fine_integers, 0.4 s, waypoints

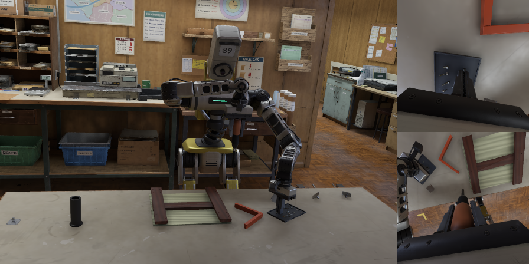R 393 12 1076, -1 0 -100, 0 -100 0, 35. L 527 197 775, 0 0 -100, -90 -44 0, 2. Base. Camera 1879 -429 1515, -94 18 -28, 16 98 6
39303,1226,107615,31403,-20,-89,3462,52654,19713,77505,-26682,16580,-45,165,0,0,0

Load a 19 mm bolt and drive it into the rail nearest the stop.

39614,-567,105149,33524,-6,21,2462,51237,18332,79256,-26803,17670,-1044,32,-4,-1,-2
